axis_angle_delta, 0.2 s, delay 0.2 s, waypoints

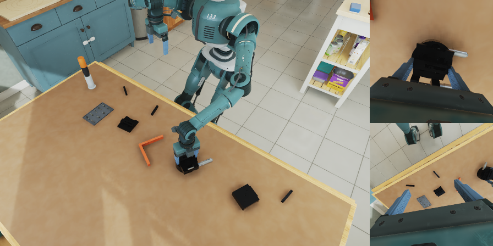R 416 21 379, 0 0 -100, 0 100 0, 110. L 572 431 59, 0 0 -100, -97 24 0, 82. Base. Camera 941 877 1019, -40 -50 -77, -78 62 0

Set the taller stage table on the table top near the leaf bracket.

right position: 0.0 0.0 0.0
left position: 0.1 -0.1 0.4; rotation: -0.98 -0.21 0.02 0.5; gripper: 7.2
base: 0.0 0.0 0.0
